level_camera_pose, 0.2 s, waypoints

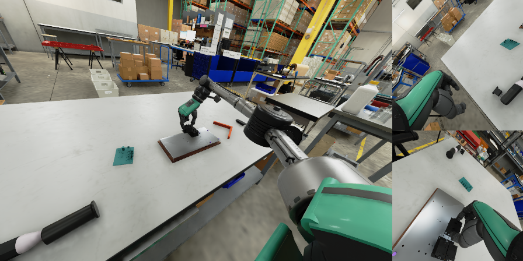R 13 350 550, 10 99 7, -85 12 -52, 13, tips 15 27 124, 16 66 125, 7 45 63, -11 43 56, -22 42 51. L -493 154 24, 0 100 0, 36 0 -93, 21, tips 15 -22 124, 15 -72 126, 6 -43 74, -10 -41 66, -22 -39 59. Base. Head -38 22. Camera 441, 9 55 83, 99 -16 0
R503587387510599507415512448013t500500500i500500500m500500500r500500500l500500500 L377539256500600500536500407021t500500500i500500500m500500500r500500500l500500500 B500500500 E500500

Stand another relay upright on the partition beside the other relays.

R504593388510599508419513443000t501516496i501485496 L377539256500600500536500407020t501500500r500500499
